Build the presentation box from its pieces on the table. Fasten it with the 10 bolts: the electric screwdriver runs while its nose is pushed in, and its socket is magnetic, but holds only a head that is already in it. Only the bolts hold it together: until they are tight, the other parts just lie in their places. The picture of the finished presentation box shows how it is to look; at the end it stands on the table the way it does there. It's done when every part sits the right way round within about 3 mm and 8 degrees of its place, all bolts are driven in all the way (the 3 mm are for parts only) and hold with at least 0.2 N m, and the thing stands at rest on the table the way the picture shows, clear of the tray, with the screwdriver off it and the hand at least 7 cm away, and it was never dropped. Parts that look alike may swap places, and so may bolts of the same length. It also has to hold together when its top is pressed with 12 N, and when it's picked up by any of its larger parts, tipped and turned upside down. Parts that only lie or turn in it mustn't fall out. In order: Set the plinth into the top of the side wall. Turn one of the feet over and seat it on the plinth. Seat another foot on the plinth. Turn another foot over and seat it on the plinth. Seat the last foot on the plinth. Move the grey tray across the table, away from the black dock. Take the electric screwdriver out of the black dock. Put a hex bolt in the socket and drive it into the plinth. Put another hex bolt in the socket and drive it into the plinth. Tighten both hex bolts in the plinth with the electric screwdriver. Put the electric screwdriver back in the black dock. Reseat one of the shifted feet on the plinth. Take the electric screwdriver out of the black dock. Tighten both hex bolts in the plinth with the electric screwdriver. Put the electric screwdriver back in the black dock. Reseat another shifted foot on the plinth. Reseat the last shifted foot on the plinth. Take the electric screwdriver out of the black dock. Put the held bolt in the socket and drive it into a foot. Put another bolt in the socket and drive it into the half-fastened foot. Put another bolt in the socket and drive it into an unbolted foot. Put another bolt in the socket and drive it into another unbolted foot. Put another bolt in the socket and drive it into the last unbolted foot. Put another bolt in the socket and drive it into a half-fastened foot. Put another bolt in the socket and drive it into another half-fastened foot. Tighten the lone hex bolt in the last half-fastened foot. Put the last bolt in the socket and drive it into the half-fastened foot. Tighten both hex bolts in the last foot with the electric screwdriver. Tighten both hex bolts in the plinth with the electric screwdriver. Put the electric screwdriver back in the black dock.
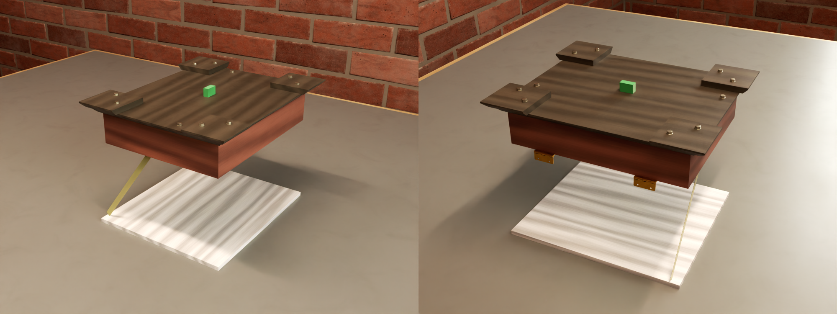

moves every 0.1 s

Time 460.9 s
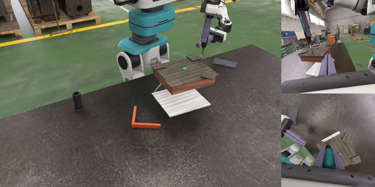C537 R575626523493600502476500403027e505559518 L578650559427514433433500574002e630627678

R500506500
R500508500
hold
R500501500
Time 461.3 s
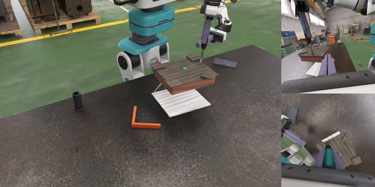C537 R575627523493600502476500403027e505559518 L578650559427514433433500574002e630627678

R500497500e500495502
R499495499
hold
hold
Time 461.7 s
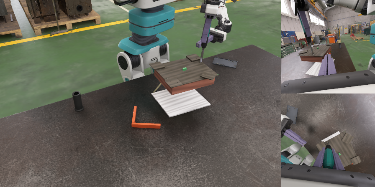C537 R575626523493600502476500403027e505558518 L578650559427514433433500574002e630627678

hold
hold
hold
hold
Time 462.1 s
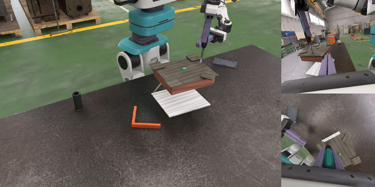C537 R575626523493600502476500403027e505558518 L578650559427514433433500574002e630627678

hold
R501500501
hold
R500499500
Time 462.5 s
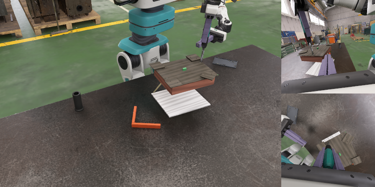C537 R575626523493600502476500403027e505558519 L578650559427514433433500574002e630627678

hold
hold
hold
R500500500
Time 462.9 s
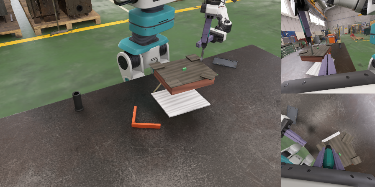C537 R575626523493600502476500403027e505558518 L578650559427514433433500574002e630627678

hold
R500501501
R500500501
hold
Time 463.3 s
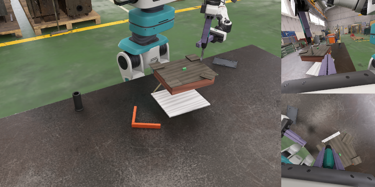C537 R575627523493600502476500403027e505558518 L578650559427514433433500574002e630627678

hold
hold
hold
hold
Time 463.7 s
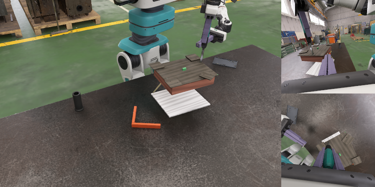C537 R575627523493600502476500403027e505558518 L578650559427514433433500574002e630627678

R500500500
hold
hold
hold
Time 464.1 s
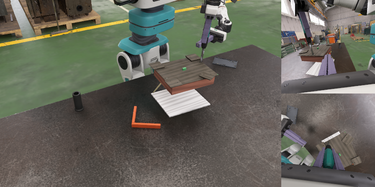C537 R575627523493600502476500403027e505558518 L578650559427514433433500574002e630627678

hold
hold
hold
hold
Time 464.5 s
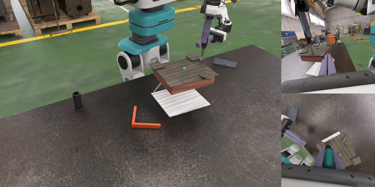C537 R575627523493600502476500403027e505558518 L578650559427514433433500574002e630627678

R500500500
hold
hold
hold
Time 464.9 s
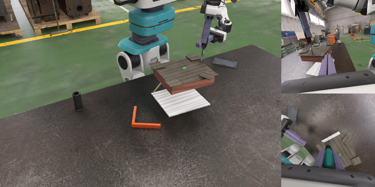C537 R575627523493600502476500403027e505558518 L578650559427514433433500574002e630627678

hold
hold
hold
R500499501
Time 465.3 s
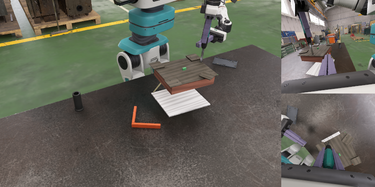C537 R575627523493600502476500403027e505558518 L578650559427514433433500574002e630627678

hold
hold
hold
hold
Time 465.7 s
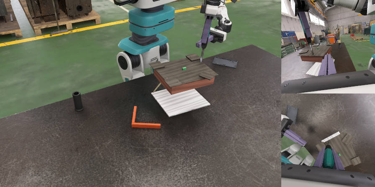C537 R575627523493600502476500403027e505558518 L578650559427514433433500574002e630627678

hold
hold
hold
hold
